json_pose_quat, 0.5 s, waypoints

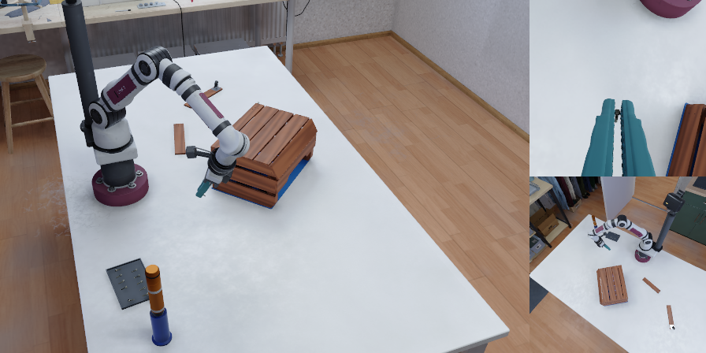R 191 -278 156, -27 43 -86, 51 83 25, 6. Camera -82 -1475 1144, 28 74 -61, 94 -35 2
{"arm": {"position": [0.191, -0.278, 0.156], "rotation": [0.191, -0.234, -0.936, -0.179], "gripper": 0.006}}

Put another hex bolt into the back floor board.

{"arm": {"position": [0.334, -0.153, 0.196], "rotation": [0.286, -0.338, -0.858, -0.260], "gripper": 0.000}}
